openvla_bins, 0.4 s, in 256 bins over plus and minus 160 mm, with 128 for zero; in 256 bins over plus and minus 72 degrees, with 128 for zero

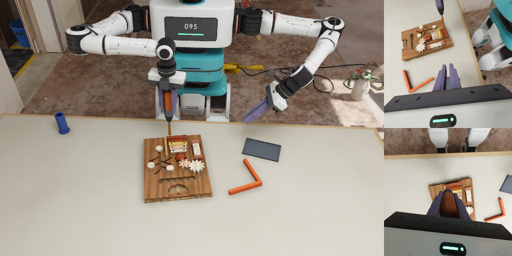R -91 -72 1290, -1 75 66, 97 16 -17, 33. L 217 -36 1298, -64 55 53, 6 -65 75, 10. Base. Camera 975, 0 -75 -66

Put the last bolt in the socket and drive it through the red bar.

128 130 128 128 128 128 47 128 128 128 128 128 128 20 128 128 128
